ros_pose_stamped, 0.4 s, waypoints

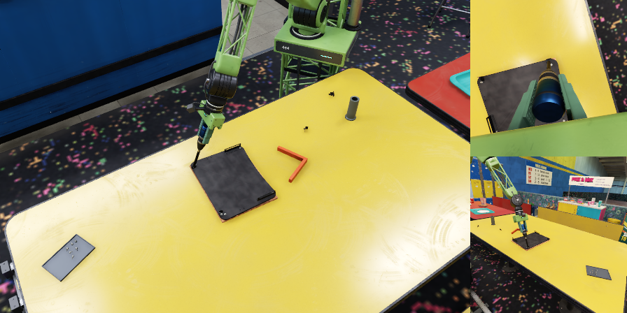R 943 -120 904, 31 -24 -92, -62 -79 0, 36. Base. Camera 1854 472 1971, -61 -31 -73, -42 91 -3
pose: {position: {x: 0.9433, y: -0.1199, z: 0.9036}, orientation: {x: 0.926, y: -0.320, z: 0.188, w: 0.063}}
gripper: {position: 0.0355}
base: {forward: 0.0000, left: 0.0000, turn_left: 0.000}

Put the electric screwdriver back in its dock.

pose: {position: {x: 0.9385, y: -0.1228, z: 0.9101}, orientation: {x: 0.926, y: -0.320, z: 0.189, w: 0.063}}
gripper: {position: 0.0000}
